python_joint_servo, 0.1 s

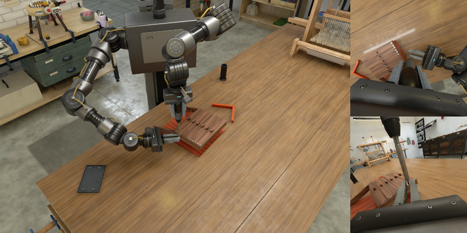R joints 65 33 -100 87 4 35 -117, 541 -9 129, 0 100 -8, 100 0 0, 9. L joints 121 -5 -116 79 -68 36 -6, 542 1 276, 0 0 -100, 0 -100 0, 35. Torso joints 692. Base. Camera 1377 -139 1008, -74 11 -66, 17 98 -3
right.servo_j([1.142, 0.582, -1.738, 1.513, 0.078, 0.606, -2.039])
right.gripper.move(0.009)
left.servo_j([2.120, -0.084, -2.025, 1.383, -1.180, 0.630, -0.107])
left.gripper.move(0.035)
torso.move(0.692)
base.move(0.000, 0.000, 0.000)

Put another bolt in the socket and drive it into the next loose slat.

right.servo_j([1.144, 0.598, -1.738, 1.519, 0.077, 0.616, -2.039])
right.gripper.move(0.010)
left.servo_j([2.121, -0.084, -2.024, 1.384, -1.181, 0.631, -0.106])
left.gripper.move(0.025)
base.move(0.000, 0.000, 0.001)
